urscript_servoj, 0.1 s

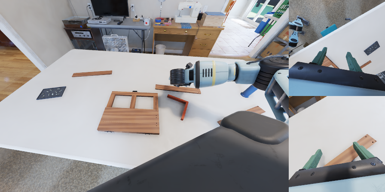R joints 117 57 -108 106 -144 89 116, 570 -446 820, 42 -63 -66, -83 -55 0, 100. L joints 129 71 -74 130 97 -100 -11, 414 310 1004, 21 0 -98, 92 34 19, 62. Torso joints 357. Base. Head -22 50. Camera 202 -29 1254, 59 -24 -77, -38 -93 0
servoj([2.0363, 0.9995, -1.8851, 1.8432, -2.5192, 1.5498, 2.0200]) # right
rq_move(22) # right
servoj([2.2438, 1.2310, -1.2982, 2.2655, 1.6893, -1.7412, -0.1855]) # left
rq_move(111) # left
set_torso([0.357])
set_base([0.000, 0.000, 0.0000])
set_head([-0.3873, 0.8733])

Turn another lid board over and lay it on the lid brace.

servoj([2.0660, 0.9941, -1.8947, 1.9063, -2.4958, 1.6095, 2.0479]) # right
servoj([2.2403, 1.2313, -1.3007, 2.2663, 1.6861, -1.7383, -0.1855]) # left
set_torso([0.359])
set_base([0.000, 0.000, -0.0001])
